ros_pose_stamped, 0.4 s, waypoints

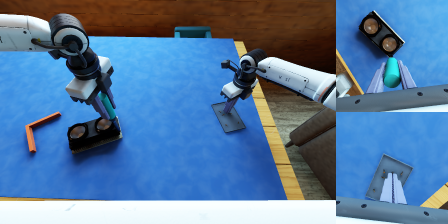R 548 -261 22, 1 0 -100, 51 -86 0, 2. L 444 194 166, -1 0 -100, 96 -28 -1, 33. Base. Head 0 56. Camera 141 0 605, 56 0 -83, 0 -100 0
right_pose: {position: {x: 0.5484, y: -0.2610, z: 0.0217}, orientation: {x: -0.964, y: -0.267, z: -0.003, w: 0.000}}
right_gripper: {position: 0.0017}
left_pose: {position: {x: 0.4442, y: 0.1945, z: 0.1660}, orientation: {x: -0.801, y: -0.598, z: 0.001, w: 0.003}}
left_gripper: {position: 0.0334}
base: {forward: 0.0000, left: 0.0000, turn_left: 0.000}
head: {pan: -0.002, tilt: 0.977}

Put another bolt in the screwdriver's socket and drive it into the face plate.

right_pose: {position: {x: 0.5401, y: -0.2394, z: 0.0655}, orientation: {x: -0.955, y: -0.292, z: -0.030, w: 0.041}}
right_gripper: {position: 0.0004}
left_pose: {position: {x: 0.4498, y: 0.1817, z: 0.1638}, orientation: {x: -0.800, y: -0.597, z: -0.014, w: 0.053}}
left_gripper: {position: 0.0004}
base: {forward: 0.0000, left: 0.0001, turn_left: 0.001}
